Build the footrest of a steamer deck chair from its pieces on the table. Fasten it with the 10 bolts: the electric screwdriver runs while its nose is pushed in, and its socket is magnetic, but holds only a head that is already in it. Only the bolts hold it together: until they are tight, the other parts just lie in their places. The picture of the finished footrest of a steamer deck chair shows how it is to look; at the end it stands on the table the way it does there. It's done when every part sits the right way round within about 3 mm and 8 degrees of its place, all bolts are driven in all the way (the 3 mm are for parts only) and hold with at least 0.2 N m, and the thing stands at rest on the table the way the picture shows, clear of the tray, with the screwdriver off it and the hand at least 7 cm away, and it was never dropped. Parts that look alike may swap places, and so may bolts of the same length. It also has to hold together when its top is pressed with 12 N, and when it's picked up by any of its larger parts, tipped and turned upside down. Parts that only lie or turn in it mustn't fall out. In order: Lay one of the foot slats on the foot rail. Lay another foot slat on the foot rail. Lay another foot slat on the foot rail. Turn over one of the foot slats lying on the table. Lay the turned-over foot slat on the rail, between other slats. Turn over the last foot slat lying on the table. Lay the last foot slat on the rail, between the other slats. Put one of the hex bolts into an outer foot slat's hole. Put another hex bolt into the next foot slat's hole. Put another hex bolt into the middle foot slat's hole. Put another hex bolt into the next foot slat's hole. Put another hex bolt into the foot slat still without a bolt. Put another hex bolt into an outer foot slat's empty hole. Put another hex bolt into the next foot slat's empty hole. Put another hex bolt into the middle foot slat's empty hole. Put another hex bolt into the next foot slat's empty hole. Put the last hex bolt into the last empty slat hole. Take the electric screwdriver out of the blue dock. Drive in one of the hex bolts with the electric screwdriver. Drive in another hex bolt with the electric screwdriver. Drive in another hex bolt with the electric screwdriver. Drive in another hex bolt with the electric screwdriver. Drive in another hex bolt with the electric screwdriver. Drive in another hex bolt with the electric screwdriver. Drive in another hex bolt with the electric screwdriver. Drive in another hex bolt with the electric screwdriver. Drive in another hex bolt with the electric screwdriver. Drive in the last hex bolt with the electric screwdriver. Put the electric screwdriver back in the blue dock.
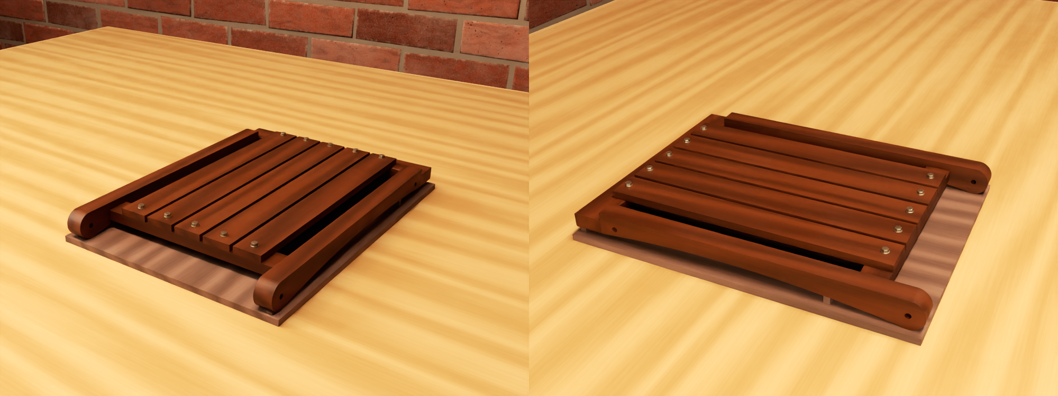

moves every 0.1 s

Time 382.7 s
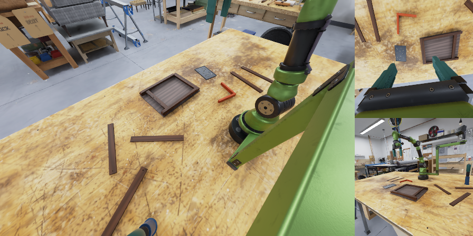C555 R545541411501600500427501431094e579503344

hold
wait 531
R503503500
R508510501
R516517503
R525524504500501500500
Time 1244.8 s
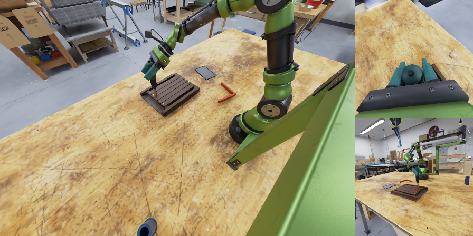C555 R465583373430564469460501592041e559510348

hold
R501504500
hold
R500505499
hold
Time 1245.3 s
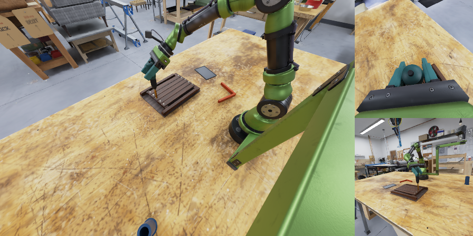C555 R465583373430564469460501592041e559510348

hold
hold
hold
hold
hold
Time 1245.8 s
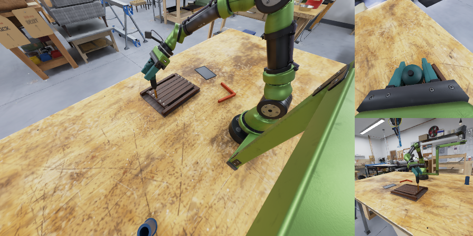C555 R465584372430565469460501592041e559510348

R501505500
hold
R500505499
hold
hold
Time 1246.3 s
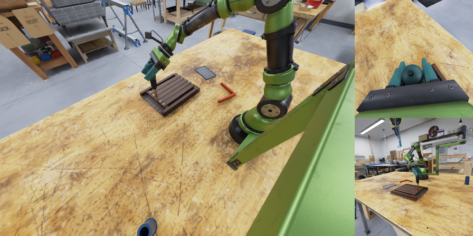C555 R465584372430565469460501592041e559510348

hold
hold
R501504500
hold
hold
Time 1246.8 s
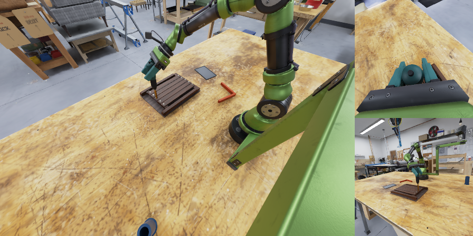C555 R465584372430564469460501592041e559511348

hold
R500505500
hold
hold
hold
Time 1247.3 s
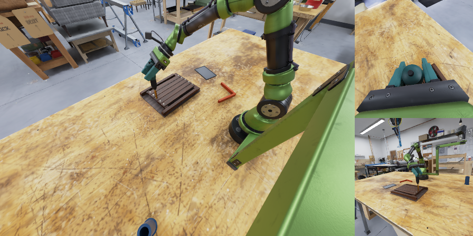C555 R465584373430564469460501592041e559511348

hold
hold
hold
R500505500
hold
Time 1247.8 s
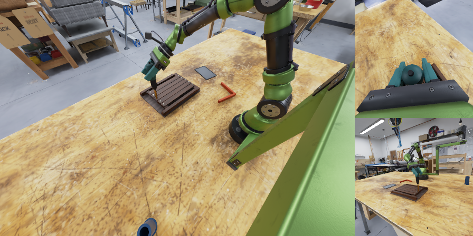C555 R465584373430564469460501592041e559511349

hold
R501504499
hold
hold
hold
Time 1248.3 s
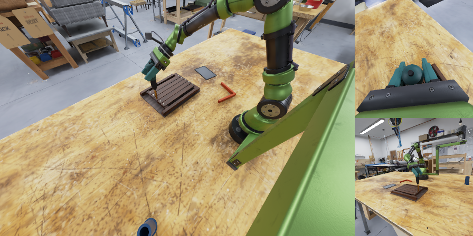C555 R465584372430564469460501592041e559511349

hold
hold
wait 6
R501501499500498500500
R501498499500496500500
R501496499
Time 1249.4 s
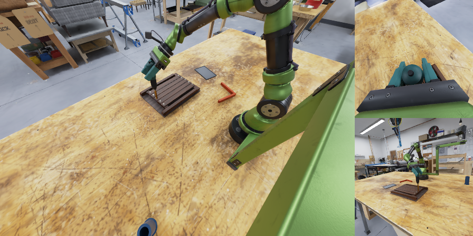C555 R465584372431564467458501591041e559511349

R501494499
R500491500
R499490500
R497492503
R495494505
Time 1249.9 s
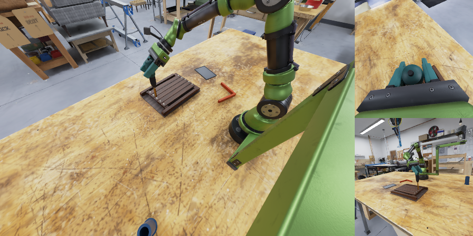C555 R464580373431564467457501590041e559510348

R492497509500502500500
R489499512500503500500
R490500512
R493501509500501500500
R496502506
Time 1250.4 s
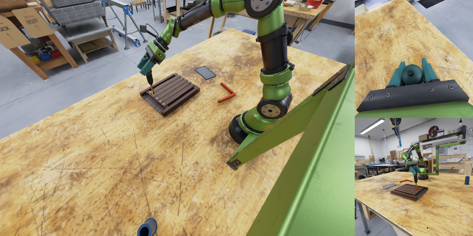C555 R459580378430564468460501592041e556513351

R498501503
R499501501
hold
hold
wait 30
R501500500
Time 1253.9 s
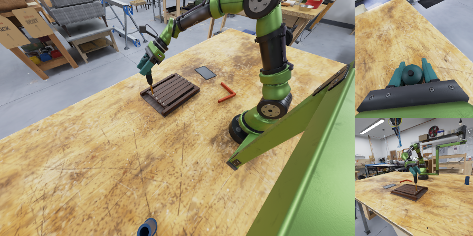C555 R459581378430564469460501592041e555514352

R501501500
R501502500
R500503500
R500504500
R500505499
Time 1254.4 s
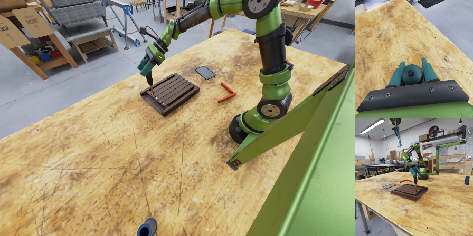C555 R459582378430564469460501592041e555514352

R501506499
R500506499
hold
hold
hold
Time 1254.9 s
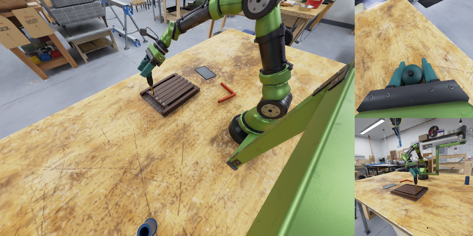C555 R459583378430564469460501592041e555514352

hold
hold
hold
hold
hold
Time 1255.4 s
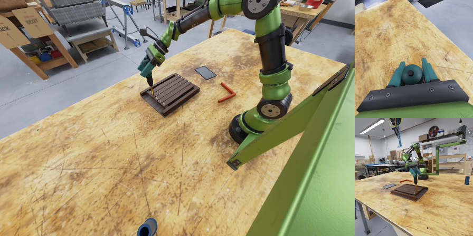C555 R459583378430564469460501592041e555514352

R500504500
hold
hold
R500504500
hold
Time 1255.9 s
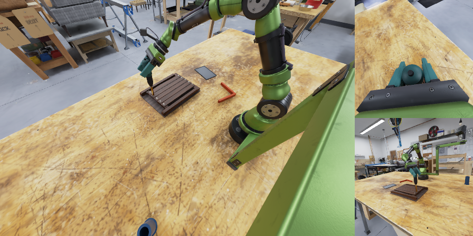C555 R459583378430564469460501592041e555514352

hold
hold
hold
hold
R501504500
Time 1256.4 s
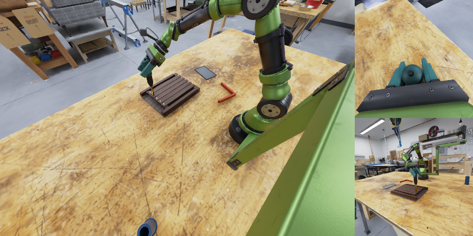C555 R459584378430564469460501592041e555514352

hold
hold
R501504499
hold
hold
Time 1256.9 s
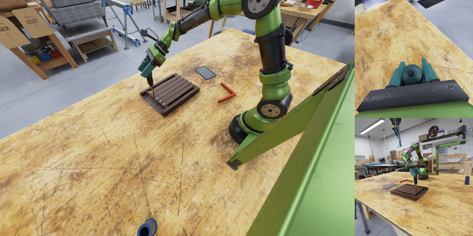C555 R459584378430564469460501592041e555514352

hold
R500504500
hold
R501505499
hold
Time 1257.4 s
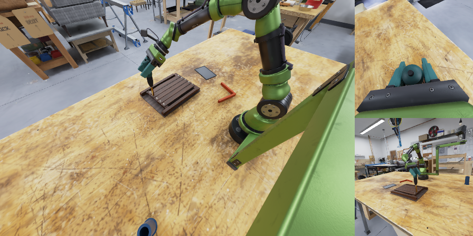C555 R459584378430564469460501592041e555514352

hold
hold
hold
hold
hold
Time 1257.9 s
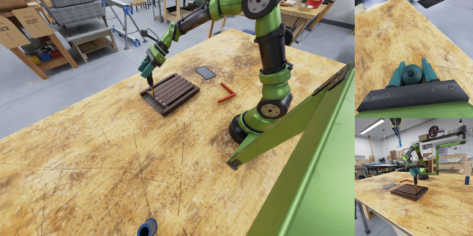C555 R459584378430564469460501592041e555514352

hold
R500505500
hold
hold
hold
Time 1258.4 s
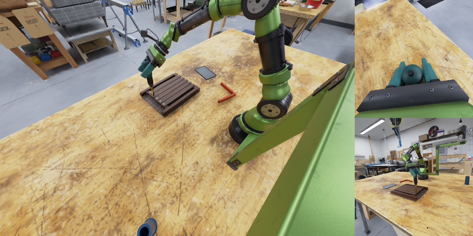C555 R459584378430564469460501592041e555514352

hold
hold
R500505500
hold
hold
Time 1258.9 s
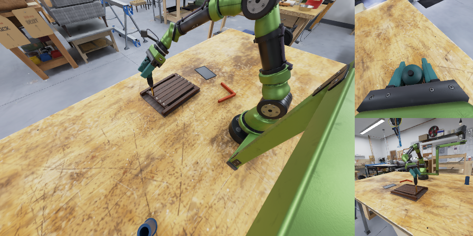C555 R459585378430564469460501592041e555515352

hold
hold
hold
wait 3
R500503500
R501500499500498499500
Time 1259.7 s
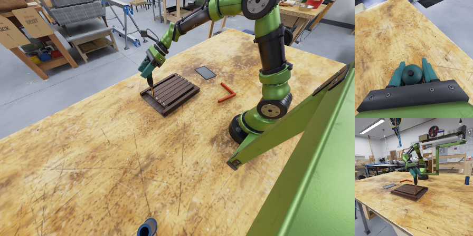C555 R459584378430564469460501591041e555515352

R501497499500496499500
R501496499
R501493500
R500489500
R499490501500500500500
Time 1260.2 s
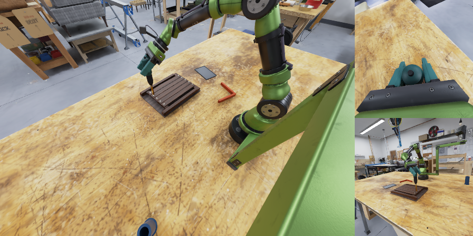C555 R459581378432565466457501590041e555514352

R496493503
R494496507500502500500
R491498510500503500500
R490499512500503500500
R491500510
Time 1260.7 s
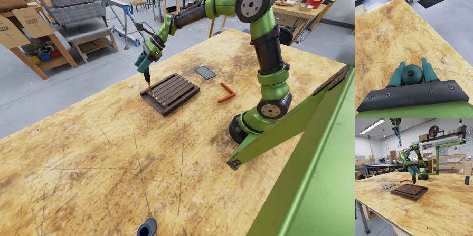C555 R455580382430565469460501592041e553516354

R493501506
R496502503
R499502502
hold
hold
R500499500
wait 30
R500500500
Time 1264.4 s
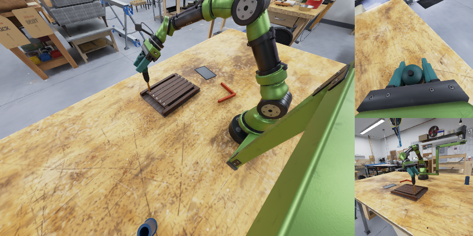C555 R454581384430564469460501592041e551518355

R500501501
R501502501
R501502500
R500503500
R500504500
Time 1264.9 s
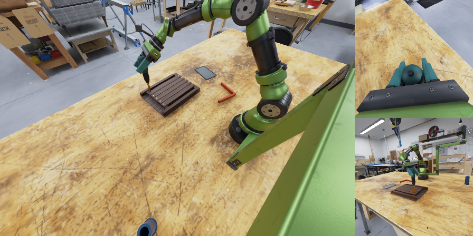C555 R454582384430565469460501592041e551519355

R501506500
R501505500
R501505501
hold
hold
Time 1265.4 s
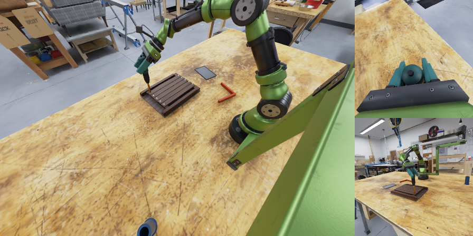C555 R454583384430564469460501592041e551519356

hold
hold
hold
hold
hold
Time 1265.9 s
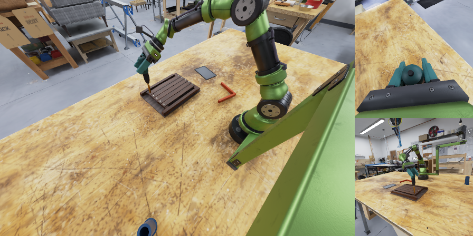C555 R454583384430564469460501592041e550519356

R501504500
R501505500
hold
R500505500
hold
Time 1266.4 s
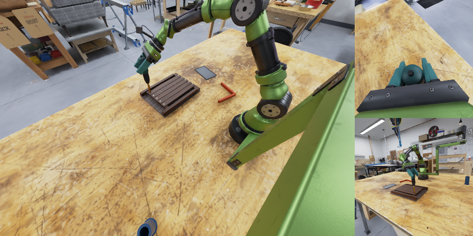C555 R454583384430564469460501592041e550519356

hold
hold
hold
hold
R500505500
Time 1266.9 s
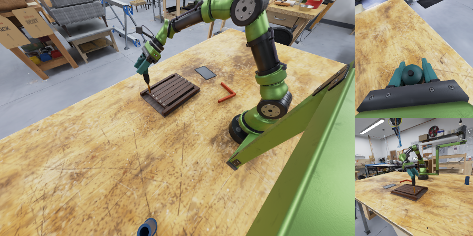C555 R454583384430564469460501592041e550519356

hold
hold
hold
hold
hold
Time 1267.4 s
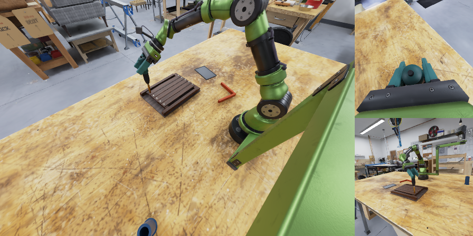C555 R454584384430564469460501592041e550519356

R501505500
hold
R500505500
hold
hold
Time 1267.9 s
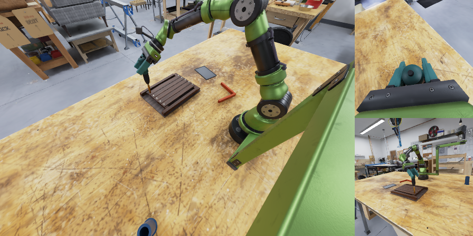C555 R454584384430565469460501592041e550519356

hold
hold
hold
R501505499
hold
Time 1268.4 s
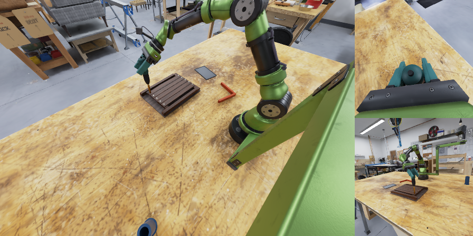C555 R454584384430564469460501592041e550519356

hold
hold
hold
hold
R500505500
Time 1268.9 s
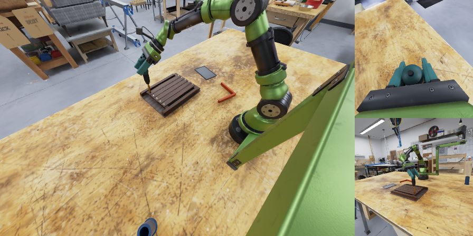C555 R454584384430564469460501592041e550519356

hold
hold
R501505500
hold
hold
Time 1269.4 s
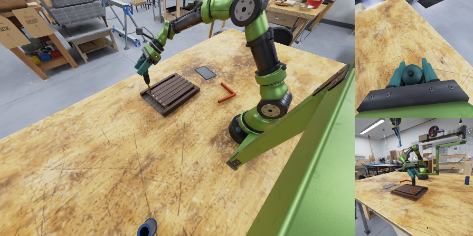C555 R454585384430564468459501591041e550519356

hold
hold
hold
hold
hold
hold
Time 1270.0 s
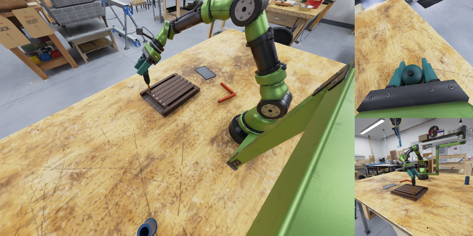C555 R454585384430564469460501592041e550519356

hold
hold
hold
hold
hold
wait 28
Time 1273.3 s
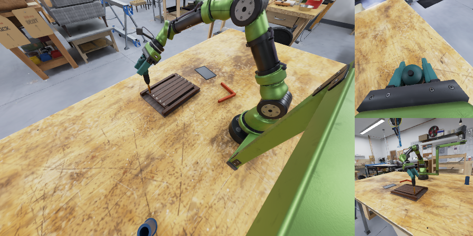C555 R454585384430564469460501592041e550519356

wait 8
R500502500500498500500
R501498500500497500500
R501496500500497500500
R500494500
R500490500
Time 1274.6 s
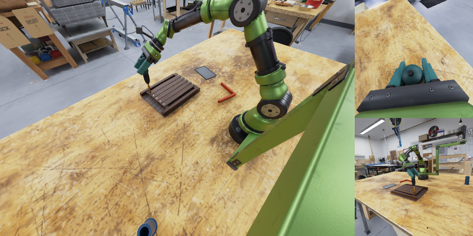C555 R454583384431564466457501590041e550520357

R500488500
R504487504
R509484509
R520486520
R528491528500501500500
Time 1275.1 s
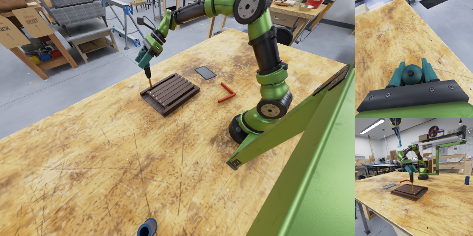C555 R458576388431564466457501590041e553518357

R535496534
R537499536
R538501537500501500500
R537501537
R538500536500501500500
